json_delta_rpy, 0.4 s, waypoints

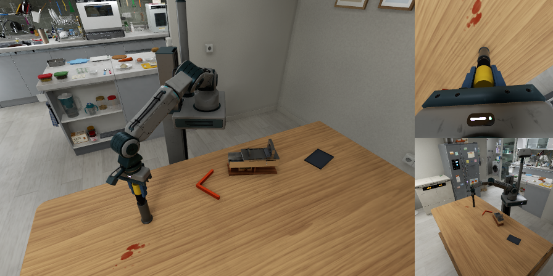R -163 -633 171, 0 -2 -100, -96 28 -1, 34. Base. Camera 133 -1153 811, -5 81 -59, 100 5 -2

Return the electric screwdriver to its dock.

{"arm": {"position": {"x": 0.2, "y": 1.4, "z": -2.1}, "rotation": {"roll": 0.4, "pitch": -0.2, "yaw": 0.0}, "grip": 0.48}}
